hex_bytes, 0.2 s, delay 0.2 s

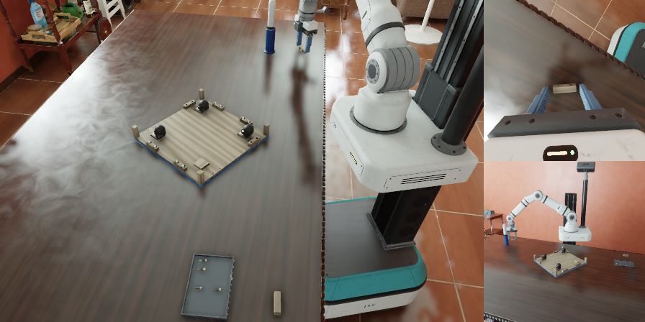R 266 753 1533, 0 100 1, 41 1 -91, 60. Base. Camera 776, 0 68 73, 100 0 0

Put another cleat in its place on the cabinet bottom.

8057FC810800800800737800800800
